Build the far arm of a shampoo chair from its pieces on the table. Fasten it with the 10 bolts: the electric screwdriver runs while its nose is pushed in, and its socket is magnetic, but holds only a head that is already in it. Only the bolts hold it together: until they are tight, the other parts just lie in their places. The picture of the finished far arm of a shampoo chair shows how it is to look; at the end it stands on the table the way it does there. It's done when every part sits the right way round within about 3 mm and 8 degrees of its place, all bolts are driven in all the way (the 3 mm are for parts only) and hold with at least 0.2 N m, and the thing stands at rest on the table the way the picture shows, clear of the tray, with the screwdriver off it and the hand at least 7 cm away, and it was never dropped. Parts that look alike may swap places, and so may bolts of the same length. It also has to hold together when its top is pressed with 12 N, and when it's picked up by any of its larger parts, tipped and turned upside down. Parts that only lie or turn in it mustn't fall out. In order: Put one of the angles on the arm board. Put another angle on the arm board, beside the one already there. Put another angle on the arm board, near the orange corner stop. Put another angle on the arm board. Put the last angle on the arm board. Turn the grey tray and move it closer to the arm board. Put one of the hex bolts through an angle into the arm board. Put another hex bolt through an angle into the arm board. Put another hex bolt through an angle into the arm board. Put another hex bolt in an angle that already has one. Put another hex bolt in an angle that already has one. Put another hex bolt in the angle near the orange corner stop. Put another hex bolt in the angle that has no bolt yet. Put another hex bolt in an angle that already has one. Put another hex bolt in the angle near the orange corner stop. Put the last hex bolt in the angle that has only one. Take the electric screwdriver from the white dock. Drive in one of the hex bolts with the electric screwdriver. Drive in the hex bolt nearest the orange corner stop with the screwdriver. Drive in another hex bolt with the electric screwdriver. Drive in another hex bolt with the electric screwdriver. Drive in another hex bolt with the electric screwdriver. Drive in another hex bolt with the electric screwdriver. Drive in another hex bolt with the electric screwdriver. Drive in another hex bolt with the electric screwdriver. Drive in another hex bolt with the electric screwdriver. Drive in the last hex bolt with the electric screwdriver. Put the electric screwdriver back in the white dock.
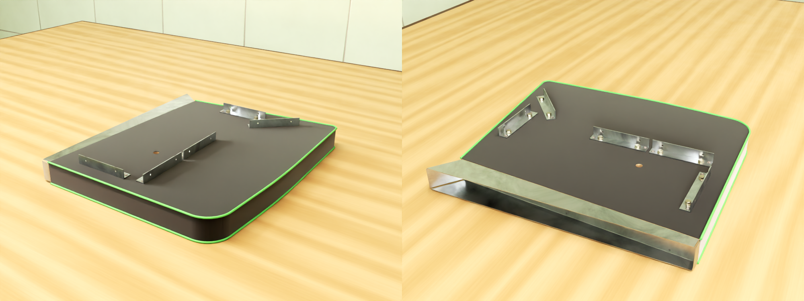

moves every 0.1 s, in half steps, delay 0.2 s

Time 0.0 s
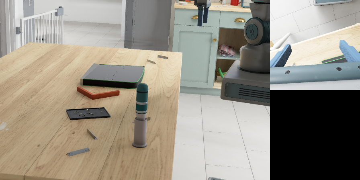C517 R586579786499600500468499405110e627478722

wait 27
R500498500
R498478498
R494454491498498498500
R480442467496492491500
R467442442491486486460
R457458423489484483460
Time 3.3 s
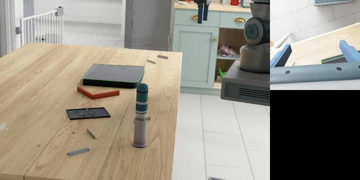C517 R585575785500600499468499405110e628478720

R455474415489484483460
R452490410489484485470
R450498408488484487500
R450506406488486489500
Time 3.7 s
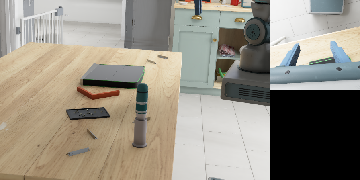C517 R577565770511599493478496402056e629478717

R452512406490486490500
R452516408491486492500
R452518408491486494500
R454522409491486494500
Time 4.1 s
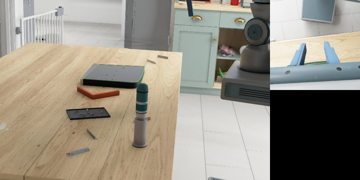C517 R567565753520597488487490401040e624478717

R456528409491488496500
R458530409492488498500
R460528408492488498500
R459530405494488501500
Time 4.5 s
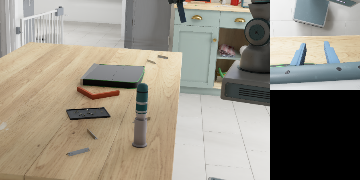C517 R556571730527595485498484401040e617479719

R459534405494488501500
R460536408495486503500
R457538411495486505500
R459538412497488505500
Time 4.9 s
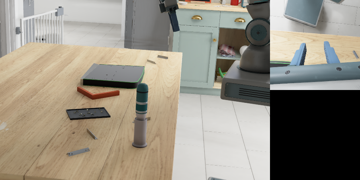C517 R547577710529594483507480402040e607482720

R459538412497488505500
R462540410498488508500
R462542410498488508500e442530486
R464544411498486510500
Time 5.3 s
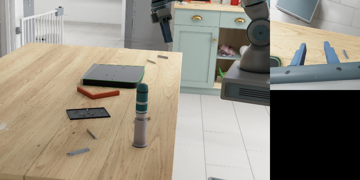C517 R539586691528595484518478404040e594487719

R463546414500486510500
R465548415501486513500
R467552415501486513500
R468554418503486513500
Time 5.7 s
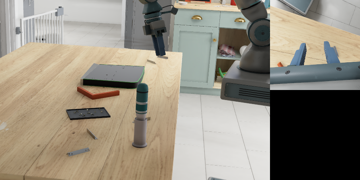C517 R531595672524596486529479406040e582494714

R468554418503486513500
R470558418503486515500
R471564424505486517500
R476570430506486518500
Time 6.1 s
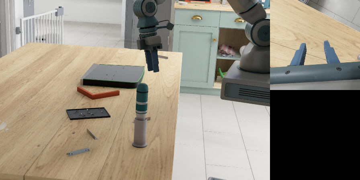C517 R523607654517598491540485410040e571502703

R479576436506484518500
R482584451507486516500
R487588467505488513500
R492568482502492509500
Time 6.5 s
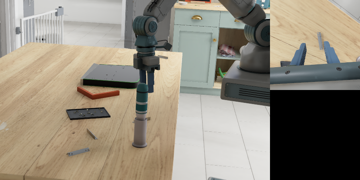C517 R518622638506600496551494414040e564512689

R495538495
R498514502
hold
hold
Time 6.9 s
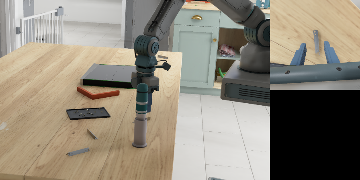C517 R516636633500600499557499418040e561521681

R500498502
hold
hold
hold
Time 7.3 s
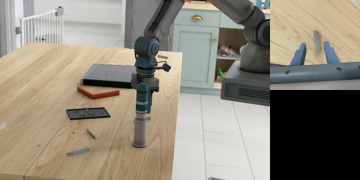C517 R516637633500600499557499418040e561521681

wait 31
R500502498500500500472
R497516487
R495530476500498500500
R496532481
R499526494
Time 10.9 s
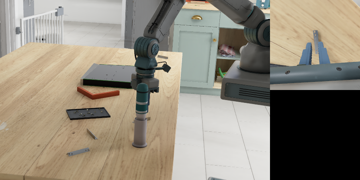C517 R516638632500600499557499418012e560522680

R500516500
R500510502500500500488
hold
hold
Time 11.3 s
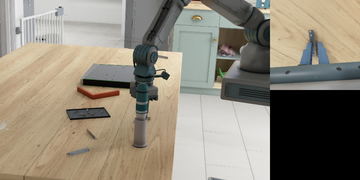C517 R515644630500600499557499418012e558527677

R500500500
hold
hold
hold
hold
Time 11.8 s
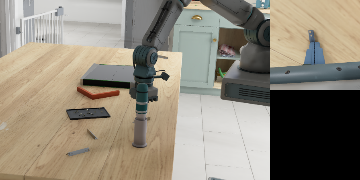C517 R515645630500600499557499418000e558527677

hold
Re504498493
hold
hold
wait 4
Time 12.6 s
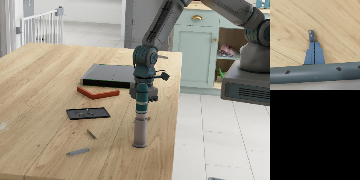C517 R515645630500600499557499418000e559527677

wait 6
R499490506500498498500
R499472514503494496500
R495458534505486495500
R493456562510480492500
R488458587511478488500
R486462597509478488500
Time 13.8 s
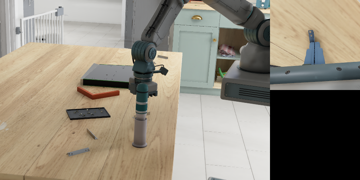C517 R515639633502600501562499421000e559524680

R485466599506480491500
R487472599504480493500
R487474599501482494500
R483476599501482494500
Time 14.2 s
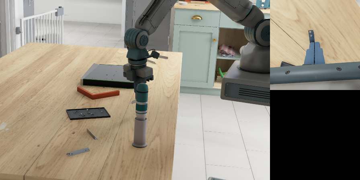C517 R512631653509599508573499432000e559519691

R479478598501482496500
R477482597501482496500
R475486599498484498500
R471488598498484500500
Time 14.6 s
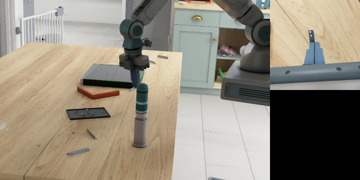C517 R508626674512599510582496443000e560515704

R471488598498482500500
R473490597496482499500
R473492599496482501500
R473494599495482503500
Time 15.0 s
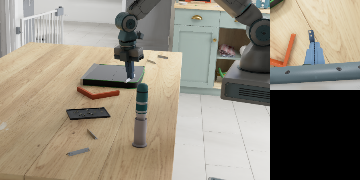C517 R502623696512599510589494454000e560514716

R472498596495482503500
R470500596495482505500
R470504596493482505500
R468508595492480507500
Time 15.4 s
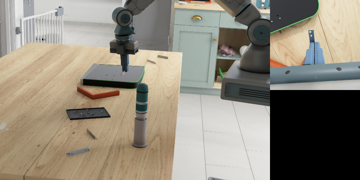C517 R496622717509599508594494467000e561515729

R468520593492478507500
R469534588490476508500
R476536564492480509500
R487528534497490505500
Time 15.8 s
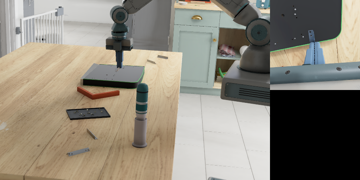C517 R489624737504600503598496482000e561520742

R496516507500496502500
hold
hold
hold
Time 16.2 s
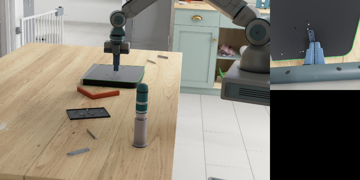C517 R486630746501600499600499491000e561526749

hold
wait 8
R498500500
R496510499
R492524500
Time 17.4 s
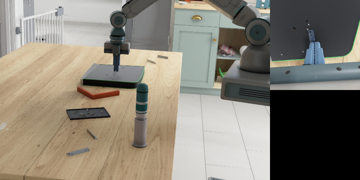C517 R486630746501600500600499491000e561526749

R489528502
R492522500
R496512499
R498508500
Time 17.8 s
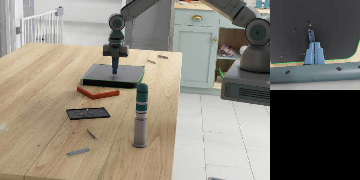C517 R484634746501600499600499491000e559530749

R500506502
R500506500
R502506500
R500506500
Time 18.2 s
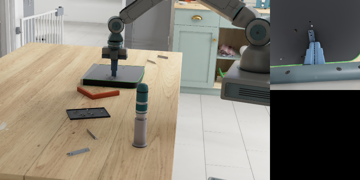C517 R484637746501600500600499491000e558531749

R500506500
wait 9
R500506500500500500514
R500504500500500500510
R500502500
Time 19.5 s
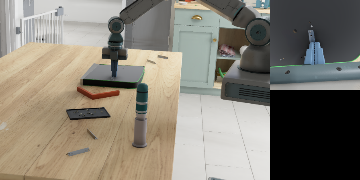C517 R484637746501600499600499491000e558532749

R500494500
R500492500
R500486500
R500478500
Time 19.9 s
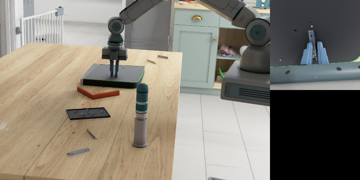C517 R484637746501600499600499491010e558531749

R502470500
R500470500
R500480500
hold
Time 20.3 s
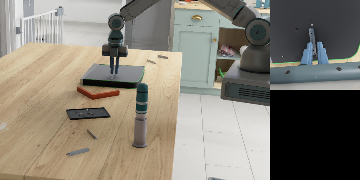C517 R484633746501600499600499491010e559529749

hold
hold
Re495496487
hold
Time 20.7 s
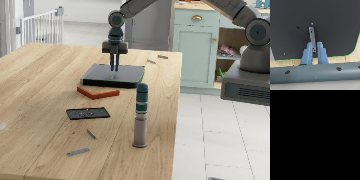C517 R484630746501600499600499491010e560528749

hold
hold
hold
hold
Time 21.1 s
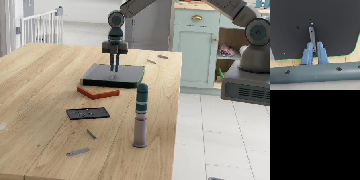C517 R484630746501600499600499491010e559527747

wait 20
R498500498 B502500505
R497500487500498500500 B505500513
R492500468500494500500 B509500525
R490500451500490500500 B512500536
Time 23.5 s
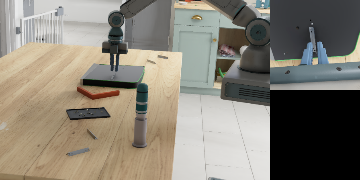C517 R483630746501600499600499491010e559527747

R492500443500490500500 B516501546
R493500445502492498500 B519501555
R496500450502492500500 B522501561
R501500457500492500500 B524502567
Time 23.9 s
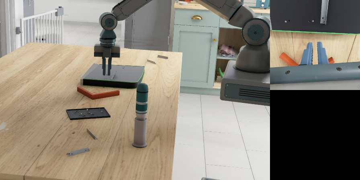C517 R475630722501600499600499507010e549527735

R504500464498494500500 B527502573
R503500468500494500500 B528502577
R503500474 B529502578
R506500483500498500500 B529502580
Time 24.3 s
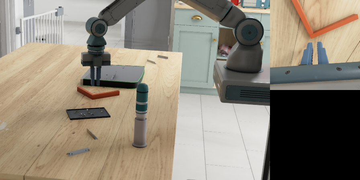C517 R467630686501600500596499529010e535527712

R504500489500498500500 B529502580
B528502579
R500498500 B527502576
R496498507 B526502571
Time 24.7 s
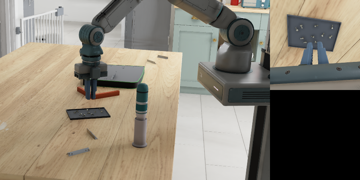C517 R467630637501600500583499555010e525528686

R490500516500504500500 B524502565
R485500523500506500500 B521502558
R480500528500506500500 B518501549
R477500532500506500500 B515501540
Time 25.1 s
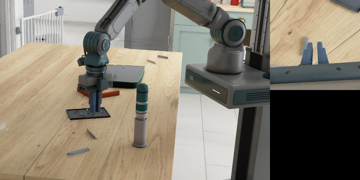C517 R474630603501600501570499572010e521528662

R472500537498508500500 B512501531
R470498537498508500500 B508501522
R467498540500508500500 B504501510
R465500542500510500500
